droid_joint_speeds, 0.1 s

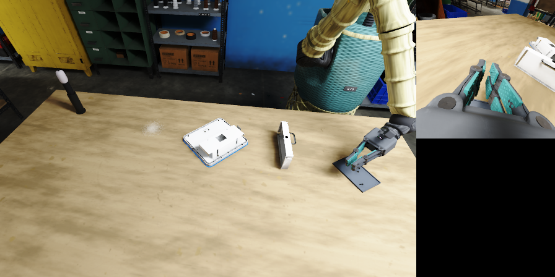R joints 144 -2 30 117 -95 -74 151, 730 -131 97, 57 -69 -45, -80 -60 -9, 12. Torso joints 393. Base. Camera 1299 -559 750, -67 -12 -73, -17 99 -1

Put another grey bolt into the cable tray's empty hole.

[-0.30, -0.31, 0.03, -0.62, 0.73, -0.43, -0.09, 0.89, 0.000, 0.000, 0.000, 0.00]
